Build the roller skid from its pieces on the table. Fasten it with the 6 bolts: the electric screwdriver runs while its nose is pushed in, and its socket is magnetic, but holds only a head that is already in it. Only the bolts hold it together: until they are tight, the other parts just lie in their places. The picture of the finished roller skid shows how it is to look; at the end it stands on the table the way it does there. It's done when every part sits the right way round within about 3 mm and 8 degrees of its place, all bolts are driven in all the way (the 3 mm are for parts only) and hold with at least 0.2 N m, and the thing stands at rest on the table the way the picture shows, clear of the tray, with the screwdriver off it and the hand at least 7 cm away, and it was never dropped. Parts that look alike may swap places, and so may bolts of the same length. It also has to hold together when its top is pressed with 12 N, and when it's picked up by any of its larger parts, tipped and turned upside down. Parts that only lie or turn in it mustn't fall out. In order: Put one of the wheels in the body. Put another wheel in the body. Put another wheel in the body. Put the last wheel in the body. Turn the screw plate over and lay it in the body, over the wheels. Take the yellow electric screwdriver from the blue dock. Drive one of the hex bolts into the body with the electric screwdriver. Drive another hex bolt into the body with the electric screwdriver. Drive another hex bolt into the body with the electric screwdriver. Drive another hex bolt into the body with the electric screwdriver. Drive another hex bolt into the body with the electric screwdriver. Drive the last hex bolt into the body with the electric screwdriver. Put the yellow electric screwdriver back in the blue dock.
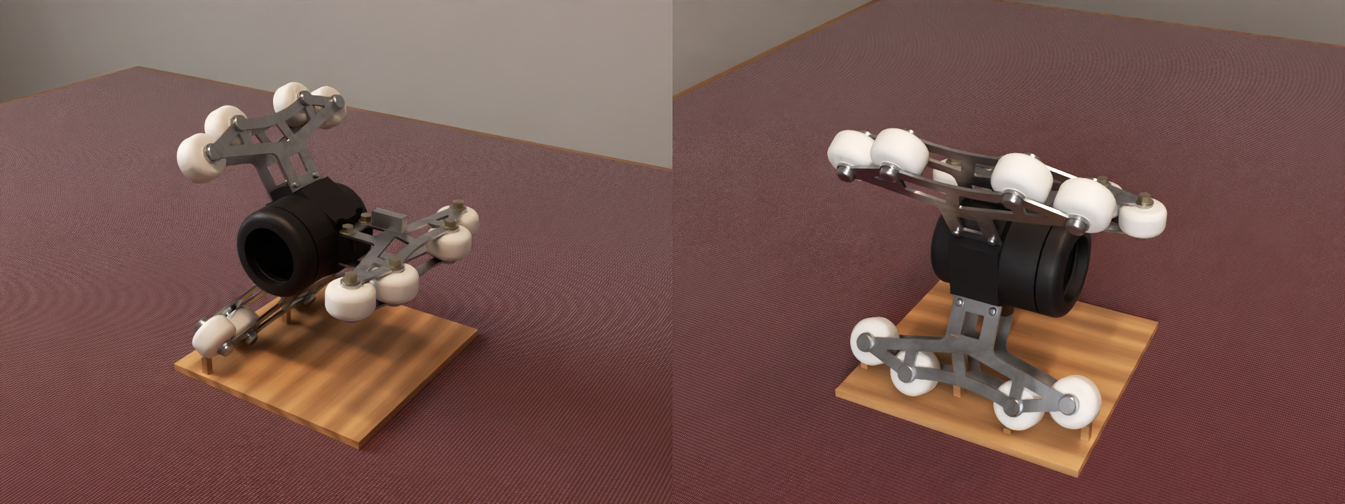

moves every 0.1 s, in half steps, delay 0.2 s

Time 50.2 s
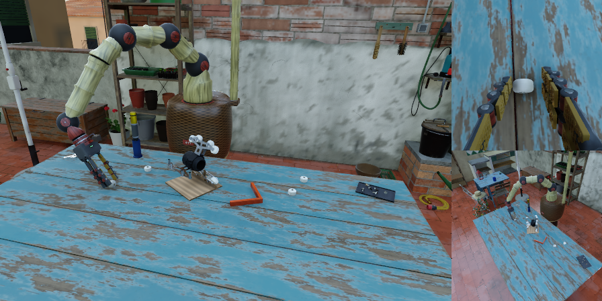C524 R379653520547587487473499404046e394512582

R510496499513500537500
R510496499511500536500
R510496499511500536500
R508498500510500537500
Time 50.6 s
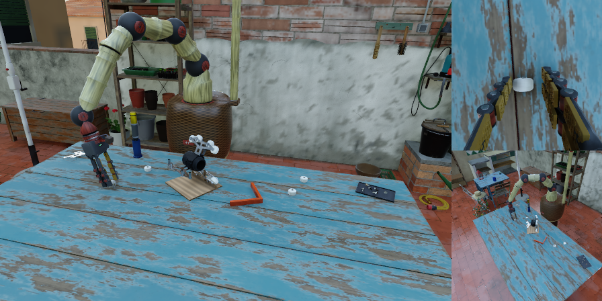C524 R380653520522598494474500403046e406503579

R508498500511500539500
R508498500513500537500
R507498499511500536500
R507500499511500536500
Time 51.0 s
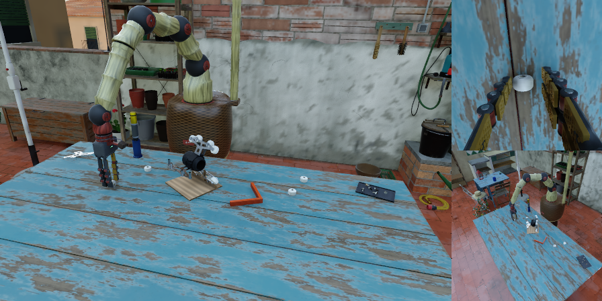C524 R381653519494600502474500404046e417500574

R506498500513500537500
R504498499511500539500
R504498502511500539500
R504498502511500539500
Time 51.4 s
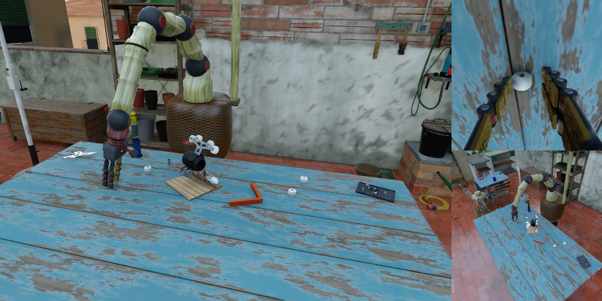C524 R382654519468594509474501404046e428503570

R503500503511500539500
R503502503511500539500
R503500500511500539500
R503498500510500537500
